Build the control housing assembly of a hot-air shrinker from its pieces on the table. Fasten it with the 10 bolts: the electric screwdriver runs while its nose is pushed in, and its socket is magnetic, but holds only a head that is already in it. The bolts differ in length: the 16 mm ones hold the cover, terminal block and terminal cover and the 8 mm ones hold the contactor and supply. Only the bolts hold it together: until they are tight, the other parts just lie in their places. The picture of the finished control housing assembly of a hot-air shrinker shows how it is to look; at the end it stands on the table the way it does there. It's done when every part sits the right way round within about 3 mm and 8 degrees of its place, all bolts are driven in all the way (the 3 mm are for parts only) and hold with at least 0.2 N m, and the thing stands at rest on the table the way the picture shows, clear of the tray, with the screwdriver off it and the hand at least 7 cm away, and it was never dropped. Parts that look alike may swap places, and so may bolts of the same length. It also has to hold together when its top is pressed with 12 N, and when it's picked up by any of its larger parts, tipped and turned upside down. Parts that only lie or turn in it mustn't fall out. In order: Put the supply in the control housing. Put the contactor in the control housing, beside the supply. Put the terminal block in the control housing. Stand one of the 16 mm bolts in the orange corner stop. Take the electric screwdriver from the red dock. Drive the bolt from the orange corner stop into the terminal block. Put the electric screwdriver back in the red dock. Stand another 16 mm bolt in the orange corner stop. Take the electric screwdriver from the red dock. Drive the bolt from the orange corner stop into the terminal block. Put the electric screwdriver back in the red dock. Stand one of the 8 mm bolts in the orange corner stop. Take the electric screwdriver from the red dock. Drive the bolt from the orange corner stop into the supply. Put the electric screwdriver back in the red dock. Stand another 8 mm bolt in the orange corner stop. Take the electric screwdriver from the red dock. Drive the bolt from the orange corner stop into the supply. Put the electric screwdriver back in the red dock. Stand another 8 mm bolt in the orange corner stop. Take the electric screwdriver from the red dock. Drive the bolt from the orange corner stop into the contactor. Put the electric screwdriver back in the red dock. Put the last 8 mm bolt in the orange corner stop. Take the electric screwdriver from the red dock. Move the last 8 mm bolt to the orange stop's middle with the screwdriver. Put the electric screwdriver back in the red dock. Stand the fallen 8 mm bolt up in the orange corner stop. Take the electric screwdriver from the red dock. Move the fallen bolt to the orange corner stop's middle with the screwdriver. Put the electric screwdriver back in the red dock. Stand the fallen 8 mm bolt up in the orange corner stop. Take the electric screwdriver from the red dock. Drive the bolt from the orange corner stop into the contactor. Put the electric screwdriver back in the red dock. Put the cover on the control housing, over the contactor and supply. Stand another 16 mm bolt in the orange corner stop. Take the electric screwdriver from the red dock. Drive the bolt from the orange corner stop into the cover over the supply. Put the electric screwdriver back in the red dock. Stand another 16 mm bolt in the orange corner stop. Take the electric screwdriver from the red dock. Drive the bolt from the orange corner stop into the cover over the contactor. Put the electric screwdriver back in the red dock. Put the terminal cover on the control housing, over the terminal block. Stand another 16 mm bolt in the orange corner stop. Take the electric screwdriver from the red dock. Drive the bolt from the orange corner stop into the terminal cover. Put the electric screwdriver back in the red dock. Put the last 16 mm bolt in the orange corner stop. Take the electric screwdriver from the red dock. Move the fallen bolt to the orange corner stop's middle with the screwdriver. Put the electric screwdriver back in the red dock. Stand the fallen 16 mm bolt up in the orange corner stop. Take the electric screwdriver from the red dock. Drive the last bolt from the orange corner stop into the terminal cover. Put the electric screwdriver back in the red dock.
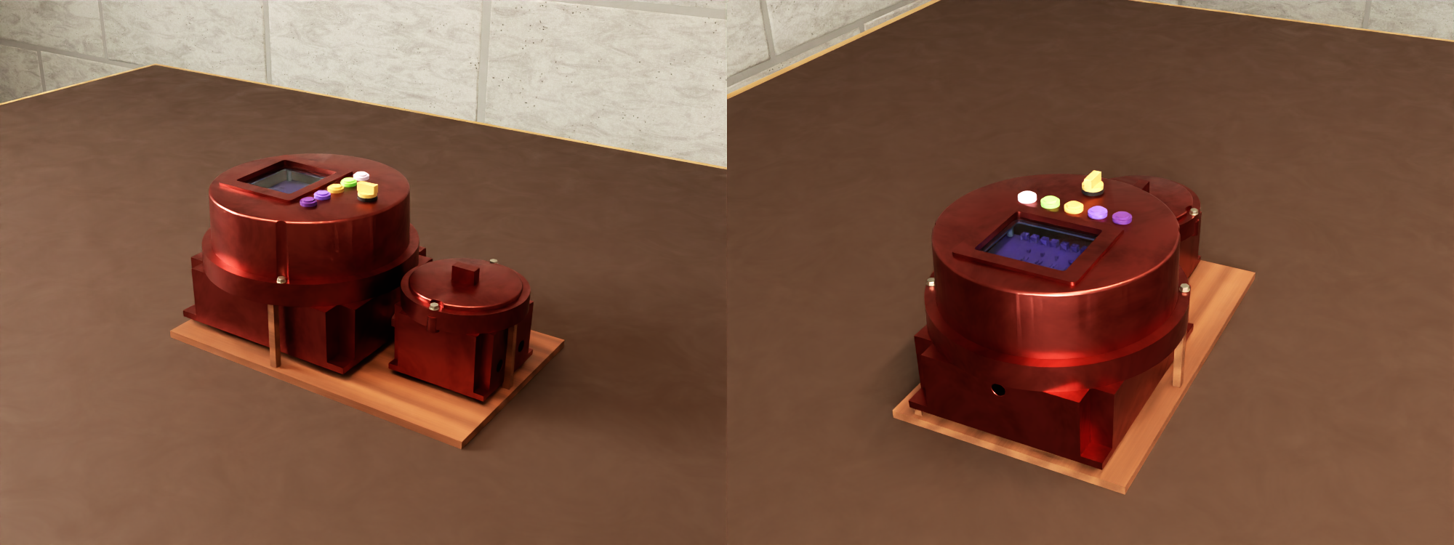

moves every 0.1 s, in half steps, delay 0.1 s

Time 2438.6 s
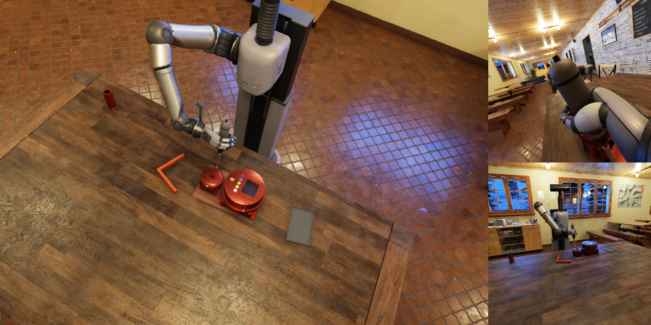C558 R513736419588536530537485409000t514538602i517546604m503546603r490545601e449668470

hold
R503496501
hold
hold
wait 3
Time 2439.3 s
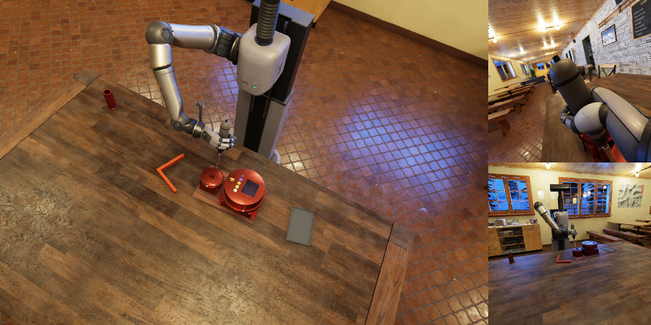C558 R513736419588537530537484408000t514538602i517546604m503546603r490545601e448668470

hold
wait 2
Rt502506498
hold
hold
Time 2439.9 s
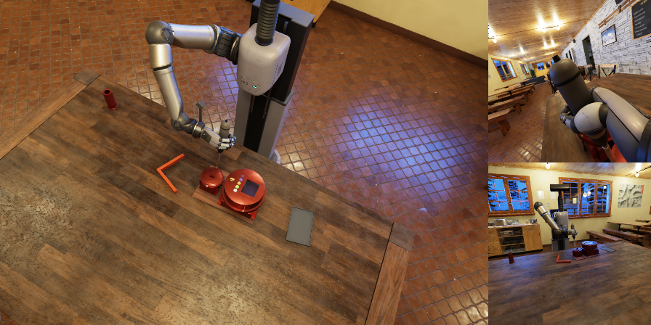C558 R513736419588537530537484408000t513538602i517546604m503546603r490545601e448668470

Rt503506498
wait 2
R502500499
R502502499
R502502499
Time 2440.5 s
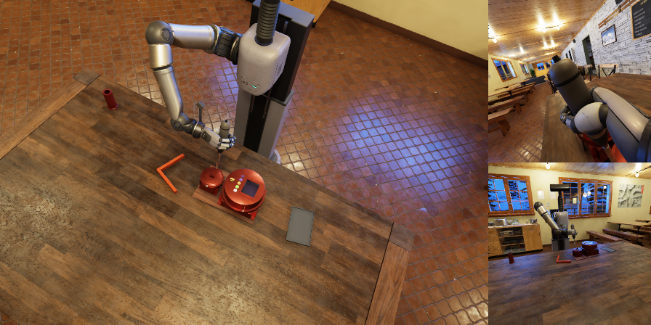C558 R513736419588537529537484408000t513538602i517545604m503546603r490545601e448669470

R502502499
R502502499
R503498501
hold
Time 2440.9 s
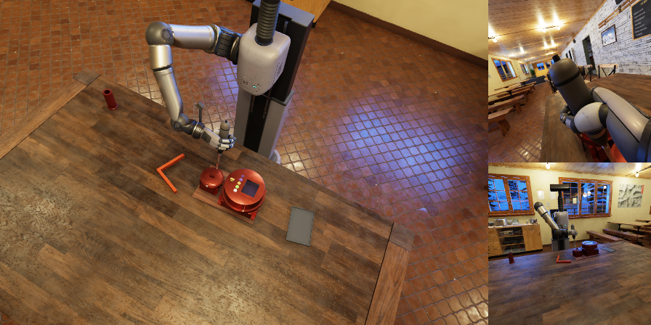C558 R513736419588537529537484408000t513538602i517546604m503546603r490545601e448669469

hold
hold
hold
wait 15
R502498499501500502500
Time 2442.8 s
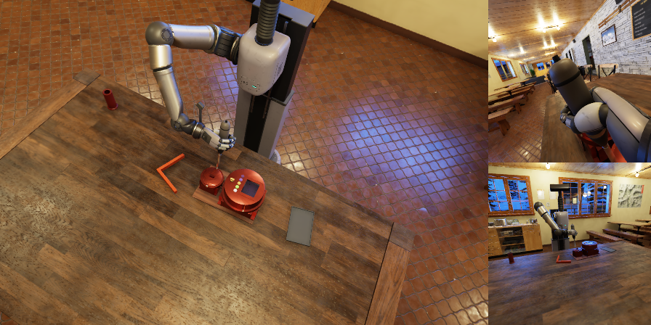C558 R513736419588537529537484408000t513538602i517546604m503546603r490545601e448669470

R501496494504500500500
R498494489508500497500
R496494486510500496500
R494494483512500497500i500494498
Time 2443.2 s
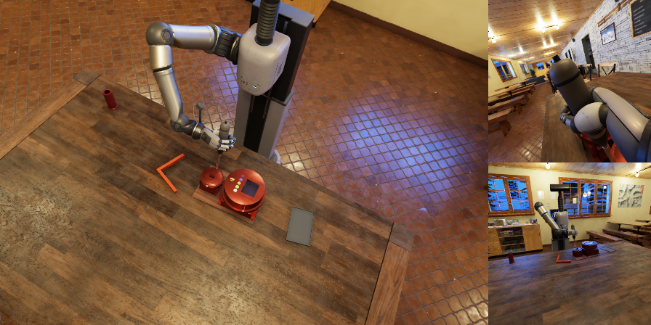C558 R513736418589535530537486408000t513538602i517546604m503546603r490545601e449669469

R494494483514500496500
R494494483514500496500
R494494483513500494500t502506498
R493494481513500494500
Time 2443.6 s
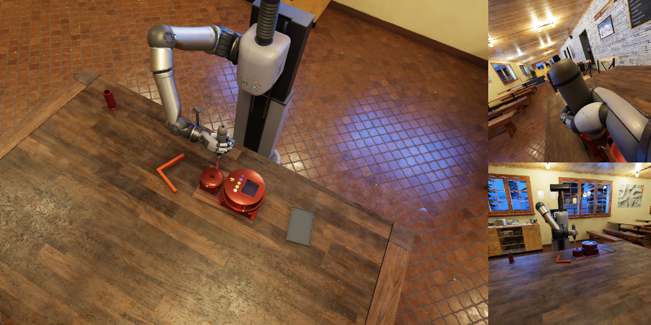C558 R511735415590529533537493407000t514538602i518546604m503546603r490545601e451669466

R494496483513500494500
R495496484512500497500
R496496486510500496500
R498496489506502499500
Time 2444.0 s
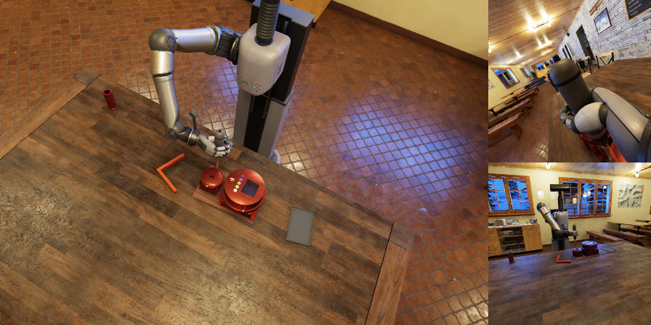C558 R510735412591523536537499407000t513538602i518546604m503546603r490545601e452671464

hold
hold
hold
hold
Rt503506498
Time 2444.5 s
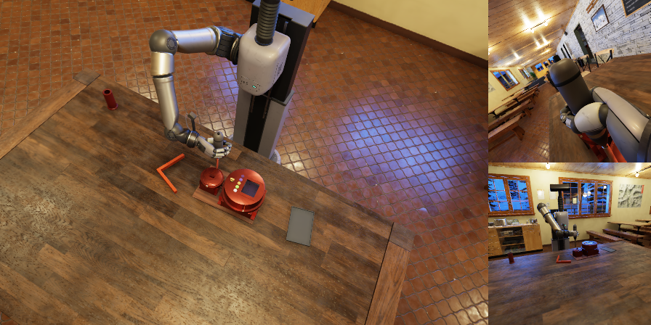C558 R509734410591520535536501407000t514538602i518546604m503546603r490545601e452671463

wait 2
Rt503507498i499492497
R503500501t504516493i499487494m501497499r500498500
R503502501t505522488i498484492m501495498r500498499
R503506501r500497499
R503506501i496484491m500496498
R503506501t504518490
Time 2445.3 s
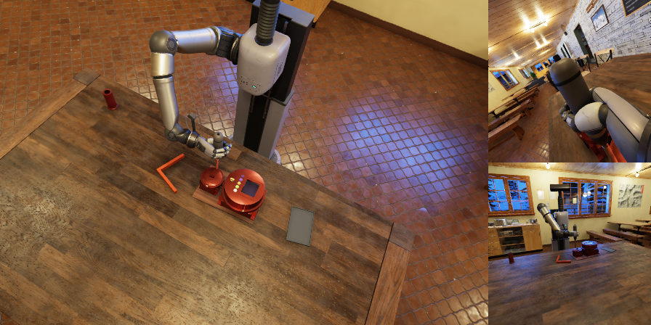C558 R509735410591520535536502407000t514542600i520545603m504544603r490543601e452672463

R503506501i496483491
R501508502
Rt506517491
hold
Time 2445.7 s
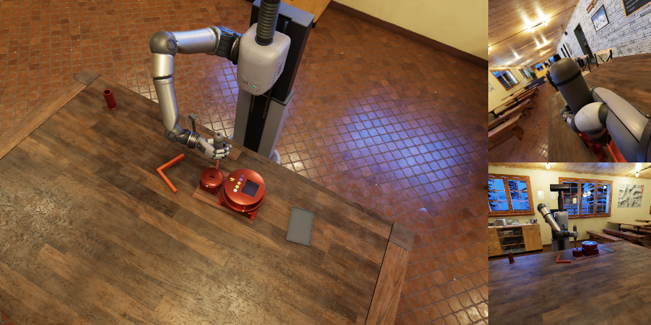C558 R509736410591521535536501407000t513542600i519545603m504543602r490542600e452673463

hold
hold
R503504501
hold
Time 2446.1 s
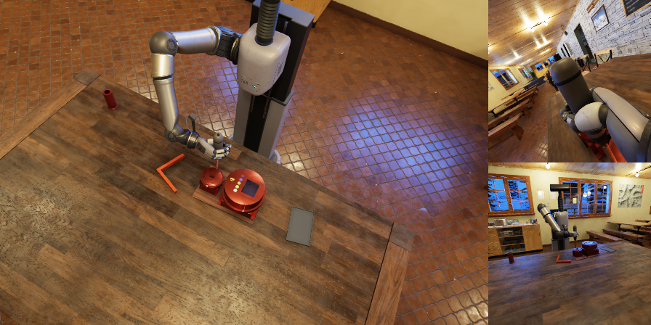C558 R509736410591521535536501407000t513542600i519545603m504543602r490542600e452673463

hold
hold
R502506499
hold
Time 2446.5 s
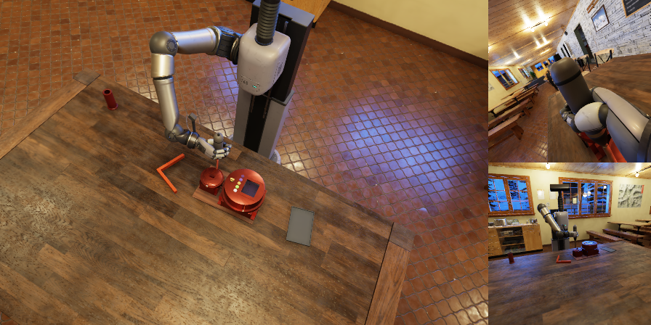C558 R509737410591521535536501407000t513542600i519545603m504543602r490542600e452673463

hold
Ri497482490
hold
hold
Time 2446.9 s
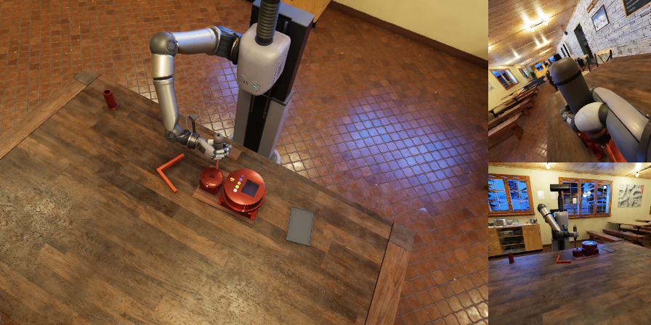C558 R509737410591522535536501407000t513542600i519545603m504543602r490542600e452673462

Rt506518491
R503504501
R501506502r501499500
hold
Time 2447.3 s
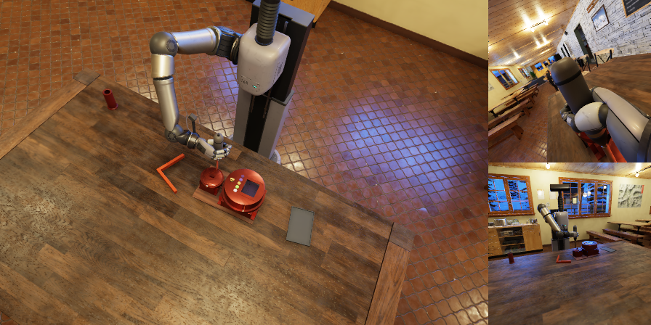C558 R509737410591522535536501407000t513542601i519545603m504543602r490542600e452673462

Rt507518490
hold
hold
R503504501
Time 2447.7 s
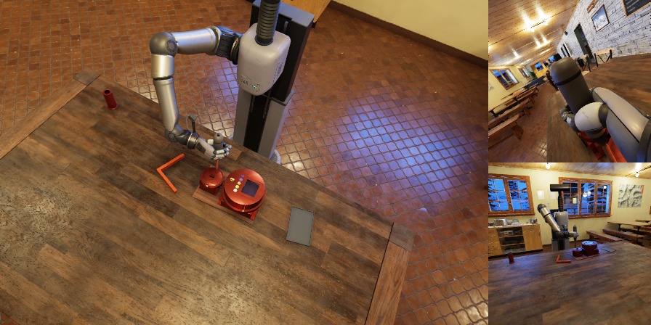C558 R509737410591522535536501407000t513542601i519545603m504543602r490542601e452673462

Ri498481490
R503506501
hold
hold
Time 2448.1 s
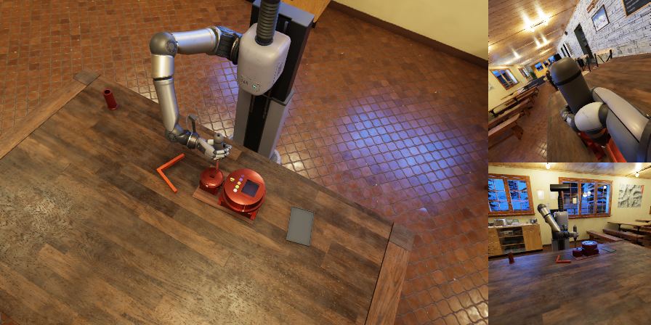C558 R509737410591522535536501407000t513542601i517546604m504543602r490542601e452673462

hold
hold
hold
hold
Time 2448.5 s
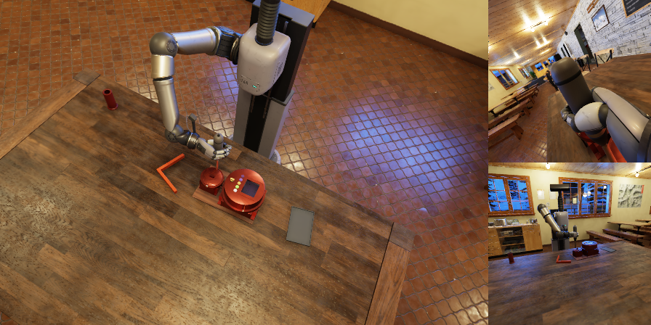C558 R509737410591522535536501407000t513542601i517546604m504543602r490542601e452673462

hold
R503506501t507517491
hold
hold
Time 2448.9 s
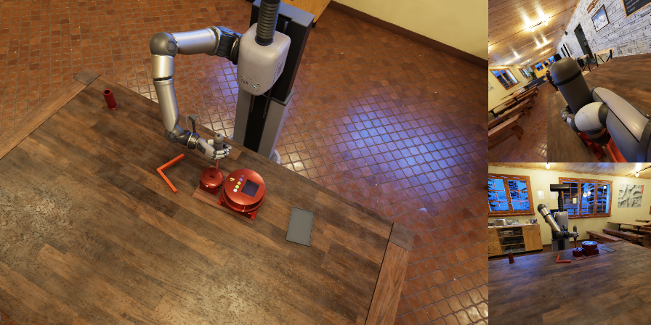C558 R509738410591522535536501407000t513542601i517546604m504543602r490542601e452673462

hold
hold
hold
R500506500
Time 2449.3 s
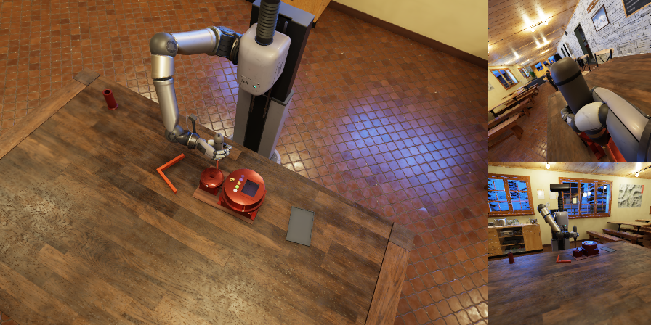C558 R509738410591522535536501407000t513542601i517546604m504543602r490542601e452674462

hold
Ri499480489r499500500
R503504501t508517491
R503504501
